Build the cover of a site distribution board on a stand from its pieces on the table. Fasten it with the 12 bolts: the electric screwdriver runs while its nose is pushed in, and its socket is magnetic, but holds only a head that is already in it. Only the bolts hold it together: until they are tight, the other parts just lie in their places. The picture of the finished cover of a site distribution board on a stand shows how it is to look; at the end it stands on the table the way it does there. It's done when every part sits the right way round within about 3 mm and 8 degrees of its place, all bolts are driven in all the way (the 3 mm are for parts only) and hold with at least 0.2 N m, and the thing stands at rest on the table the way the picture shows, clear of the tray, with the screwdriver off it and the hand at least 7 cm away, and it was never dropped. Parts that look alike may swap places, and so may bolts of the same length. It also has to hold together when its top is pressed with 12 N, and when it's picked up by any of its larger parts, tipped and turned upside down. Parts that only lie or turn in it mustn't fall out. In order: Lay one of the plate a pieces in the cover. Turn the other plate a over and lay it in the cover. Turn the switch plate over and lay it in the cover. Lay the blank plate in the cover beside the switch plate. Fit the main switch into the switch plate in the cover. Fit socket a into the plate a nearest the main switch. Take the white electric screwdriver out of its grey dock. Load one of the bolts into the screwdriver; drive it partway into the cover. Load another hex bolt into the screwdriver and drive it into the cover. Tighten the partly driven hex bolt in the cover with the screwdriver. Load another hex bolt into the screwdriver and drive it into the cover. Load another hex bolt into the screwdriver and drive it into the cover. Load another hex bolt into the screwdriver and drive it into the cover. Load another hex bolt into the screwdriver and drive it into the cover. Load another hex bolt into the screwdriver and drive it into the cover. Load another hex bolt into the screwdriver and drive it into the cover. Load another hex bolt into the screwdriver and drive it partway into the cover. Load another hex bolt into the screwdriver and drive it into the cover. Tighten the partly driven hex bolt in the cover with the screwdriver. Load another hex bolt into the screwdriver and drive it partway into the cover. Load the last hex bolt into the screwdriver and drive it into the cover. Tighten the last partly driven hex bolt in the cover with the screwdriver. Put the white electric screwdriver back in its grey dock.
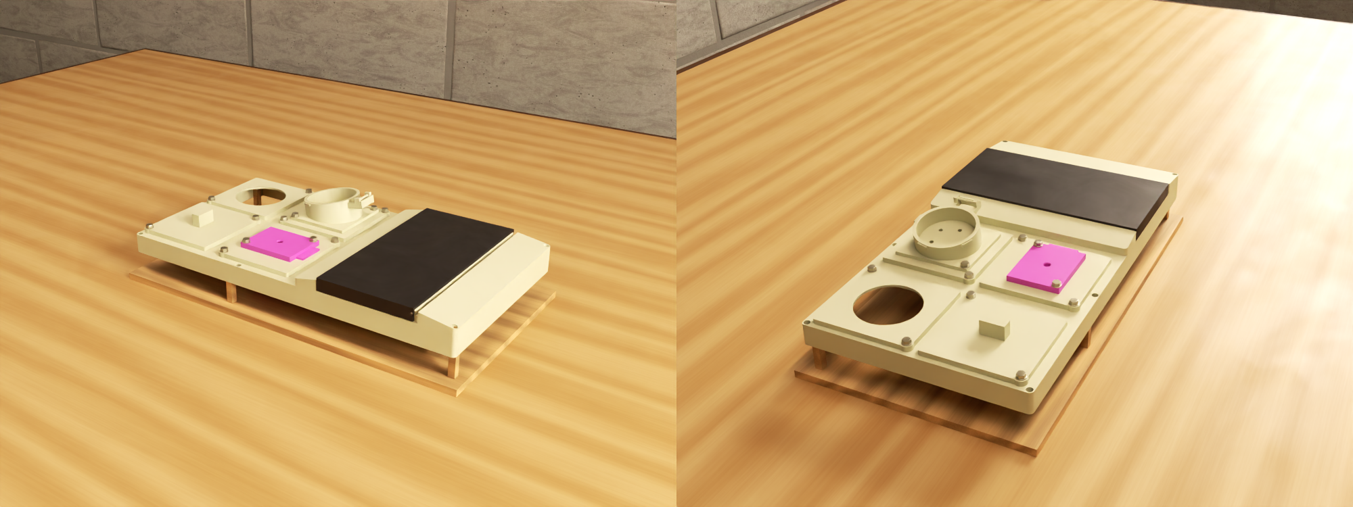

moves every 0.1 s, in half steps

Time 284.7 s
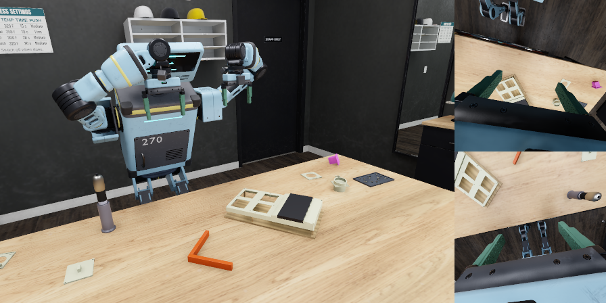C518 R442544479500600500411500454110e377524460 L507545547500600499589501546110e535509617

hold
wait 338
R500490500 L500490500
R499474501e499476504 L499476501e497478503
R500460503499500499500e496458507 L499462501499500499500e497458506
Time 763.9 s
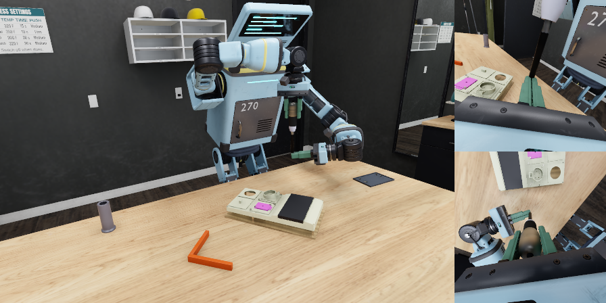C518 R558554500501600500407501536034e482496482 L557592500406516530530499595001e620571559

L500500500500500500508
hold
hold
L510502498
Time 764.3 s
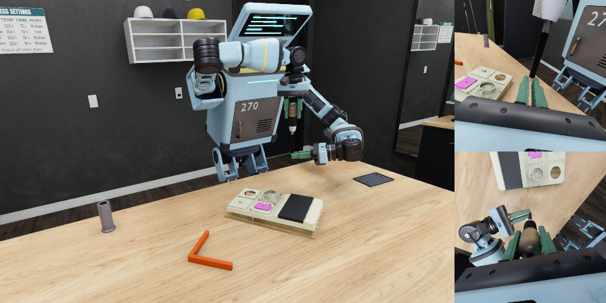C518 R558554500501600500407501536034e482496482 L558592500406516530530499595007e620571559

L528506496501498499500
R496496496 L549510497504494493500
R487492488 L567516505507486484500
R474496475e467498497 L574520512511480477505
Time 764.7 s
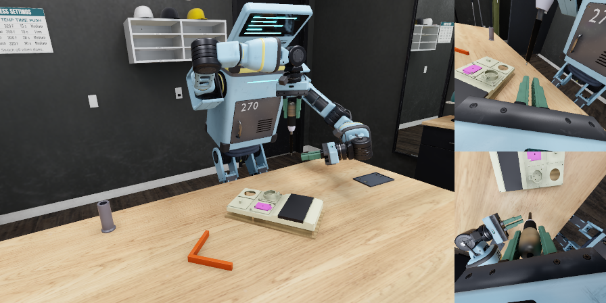C518 R556553498501600500407501536034e480496482 L569595500405522524523494597007e625570562

R456516459 L571524514513476474500e567490551
R443532447e437522488 L567524516513476474500
R433544443 L566530520515476473500
R432532444 L570516519512476473500
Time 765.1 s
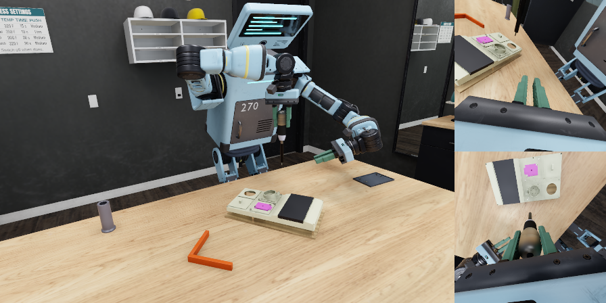C518 R543560487502600500407501536034e468500480 L584600504409540510502481598012e639568573

R430540452 L567522525513478474500
R430544454e434526501 L567524525513478474500
R432544450 L567522522513476474500e540476548
R439544454 L569522520513476474500
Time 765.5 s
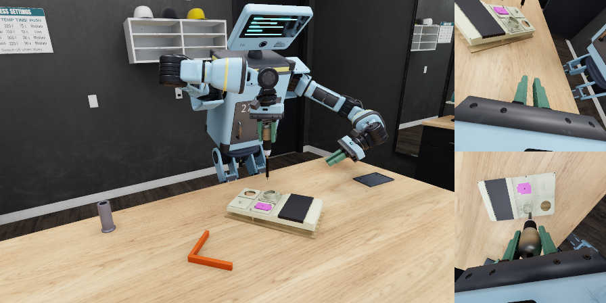C518 R528570476501600500407501536034e453506480 L599605509417556499481473594012e649564584

R458540463 L573516519512476473500
R472554480 L570534524515478473500
R490542490 L571522520512478473500
R497536497 L570518519512476473500
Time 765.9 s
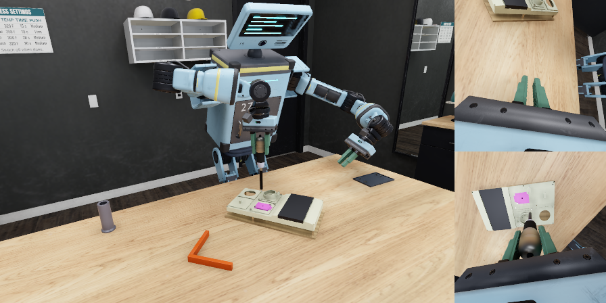C518 R523580472501600500407501536034e447511480 L614610513431572492459471586012e655558593

R500536500 L567522522513476474500
R500528500 L567522522513476474500
R500516500 L570524524513476474500
L572522526512478473500
